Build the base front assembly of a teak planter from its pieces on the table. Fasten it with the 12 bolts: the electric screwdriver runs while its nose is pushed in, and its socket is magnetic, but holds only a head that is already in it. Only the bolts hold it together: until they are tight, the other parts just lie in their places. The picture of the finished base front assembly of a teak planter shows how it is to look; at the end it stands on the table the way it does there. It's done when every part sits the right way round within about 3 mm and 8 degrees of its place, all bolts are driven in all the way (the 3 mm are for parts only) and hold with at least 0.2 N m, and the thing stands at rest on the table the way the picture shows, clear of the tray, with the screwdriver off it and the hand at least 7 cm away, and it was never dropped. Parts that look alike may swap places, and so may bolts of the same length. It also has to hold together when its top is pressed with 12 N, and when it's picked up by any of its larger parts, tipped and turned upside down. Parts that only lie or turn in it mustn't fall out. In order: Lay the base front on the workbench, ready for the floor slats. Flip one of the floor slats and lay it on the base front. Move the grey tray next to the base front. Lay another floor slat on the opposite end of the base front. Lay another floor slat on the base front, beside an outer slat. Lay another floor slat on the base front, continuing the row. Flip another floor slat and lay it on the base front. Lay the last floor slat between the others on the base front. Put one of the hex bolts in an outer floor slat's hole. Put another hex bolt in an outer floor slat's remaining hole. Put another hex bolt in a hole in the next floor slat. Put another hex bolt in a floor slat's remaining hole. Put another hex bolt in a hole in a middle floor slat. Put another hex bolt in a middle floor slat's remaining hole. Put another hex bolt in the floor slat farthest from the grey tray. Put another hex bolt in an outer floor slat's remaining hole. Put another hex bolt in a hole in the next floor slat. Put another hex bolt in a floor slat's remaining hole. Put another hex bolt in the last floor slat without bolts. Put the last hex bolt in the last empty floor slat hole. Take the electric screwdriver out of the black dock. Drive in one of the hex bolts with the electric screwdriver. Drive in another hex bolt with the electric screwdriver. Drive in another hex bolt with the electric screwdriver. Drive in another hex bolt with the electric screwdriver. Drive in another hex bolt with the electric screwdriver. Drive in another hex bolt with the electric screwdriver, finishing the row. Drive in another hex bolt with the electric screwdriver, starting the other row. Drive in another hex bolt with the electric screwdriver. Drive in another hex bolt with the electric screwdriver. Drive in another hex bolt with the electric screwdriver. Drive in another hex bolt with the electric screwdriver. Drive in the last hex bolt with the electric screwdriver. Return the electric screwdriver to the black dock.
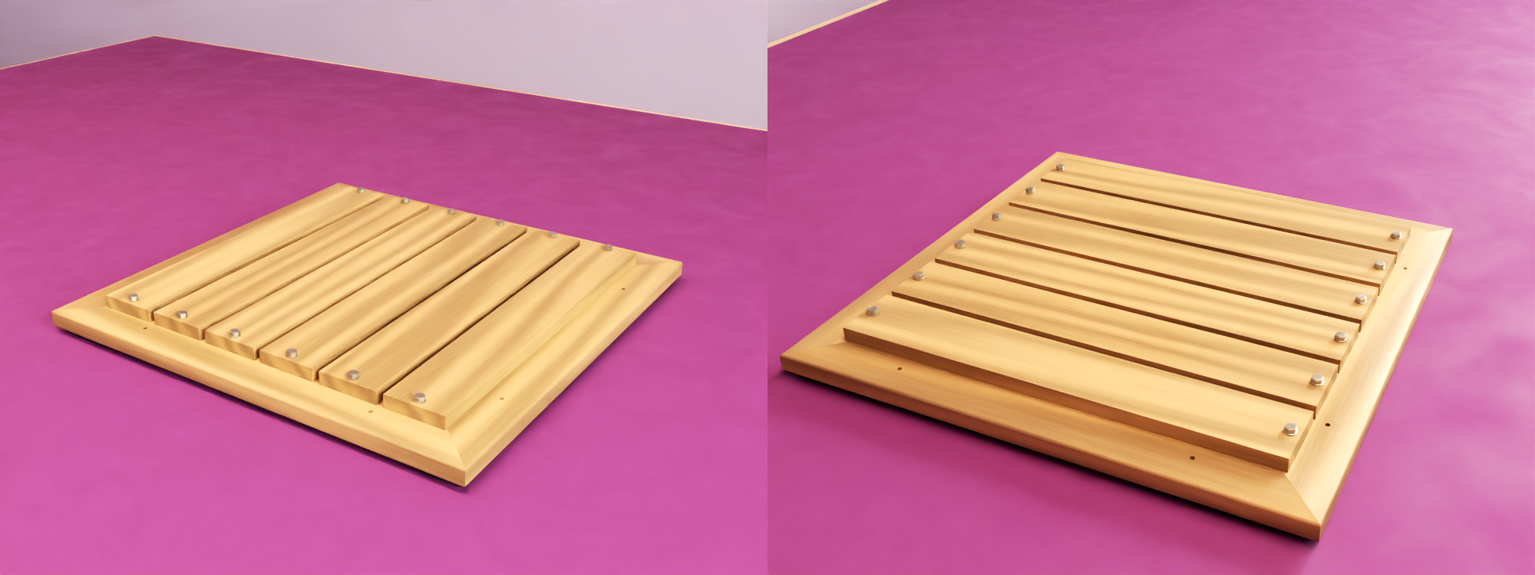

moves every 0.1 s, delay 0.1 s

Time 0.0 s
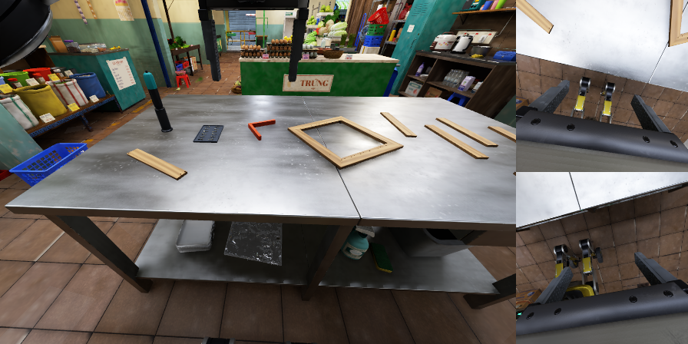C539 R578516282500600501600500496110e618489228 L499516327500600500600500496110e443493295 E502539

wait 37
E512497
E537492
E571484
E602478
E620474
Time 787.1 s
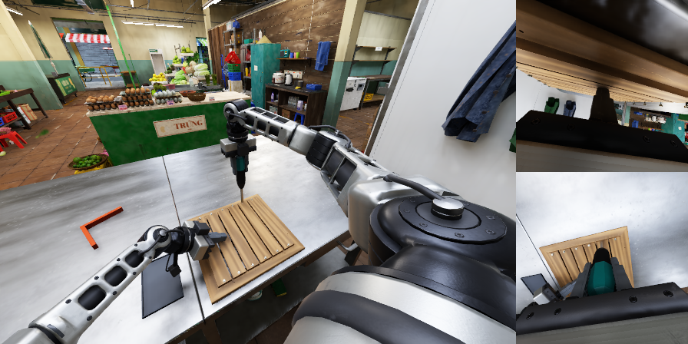C533 R484587384500600501587500550032e542546342 L473623341561560552436500577000e430571244 E453533

hold
hold
hold
R500508500
hold
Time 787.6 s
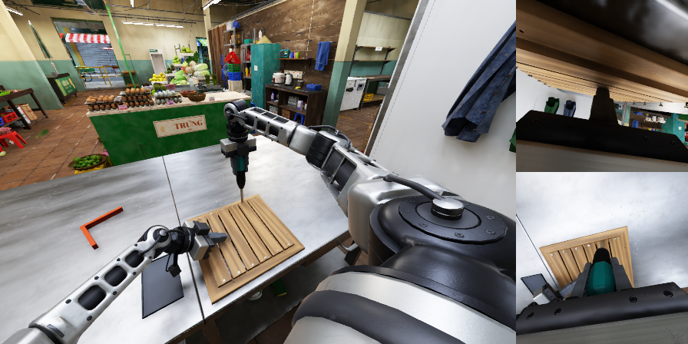C533 R484587384500600501587500550032e542546342 L473623341561560552436500577000e430571244 E453533

hold
R500508501
hold
hold
hold
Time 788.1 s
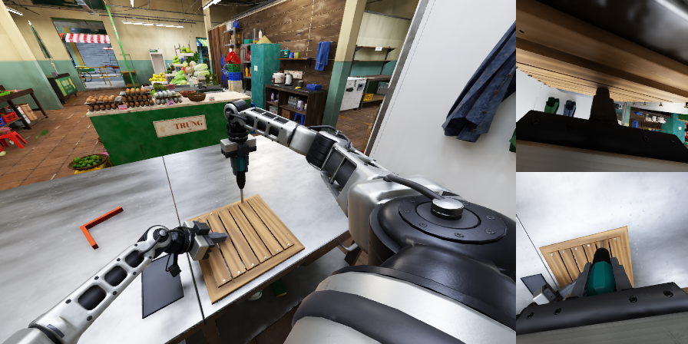C533 R484588384500600501587500550032e542546342 L473623341561560552436500577000e430571244 E453533

hold
R500509500
hold
hold
hold
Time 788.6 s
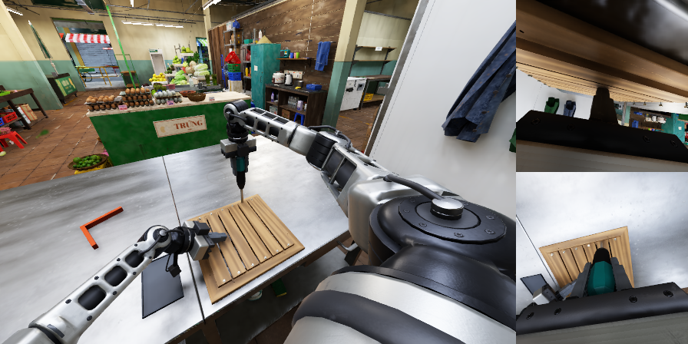C533 R484588384500600501587500550032e542546342 L473623341561560552436500577000e430571244 E453533

hold
R500509501
hold
hold
hold
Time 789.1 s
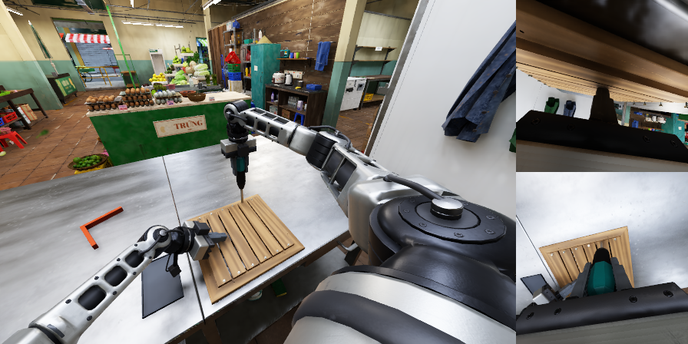C533 R484588384500600501587500550032e542546342 L473623341561560552436500577000e430571244 E453533

hold
R499509501
hold
R500509500
hold
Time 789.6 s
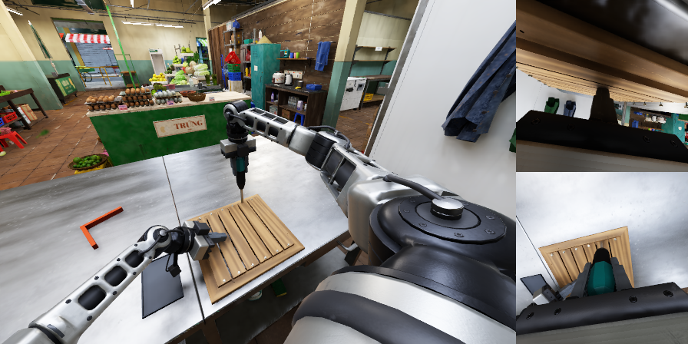C533 R484588384500600501587500550032e542546342 L473623341561560552436500577000e430571244 E453533

R500509501
hold
hold
R500509500
hold
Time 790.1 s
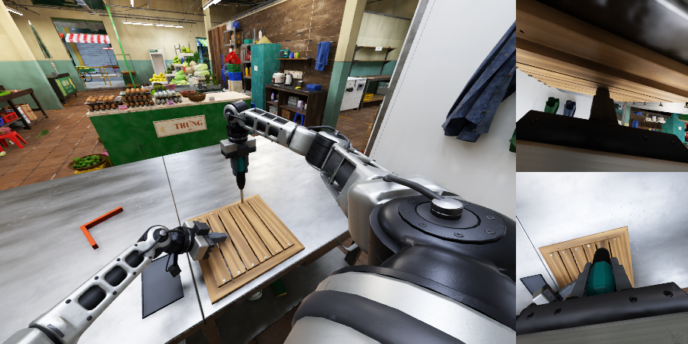C533 R484588384500600501587500550032e542546342 L473623341561560552436500577000e430571244 E453533

hold
R500509501
hold
hold
hold
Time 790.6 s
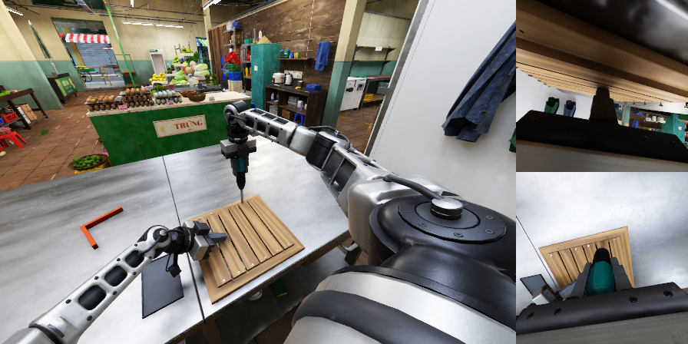C533 R484588384500600501587500550032e542546342 L473623341561560552436500577000e430571244 E453533

hold
hold
hold
hold
R500509500
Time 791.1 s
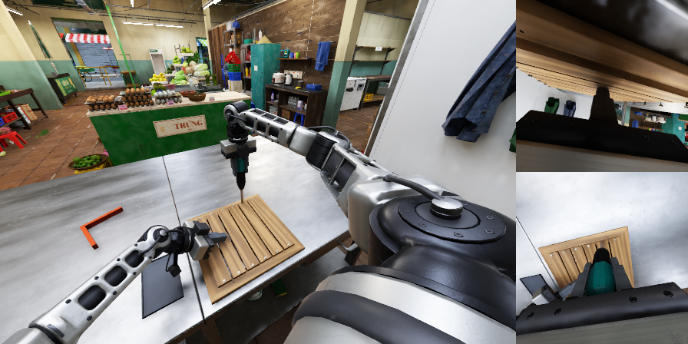C533 R484588384500600501587500550032e542546342 L473623341561560552436500577000e430571244 E453533

hold
hold
R500508501
hold
hold
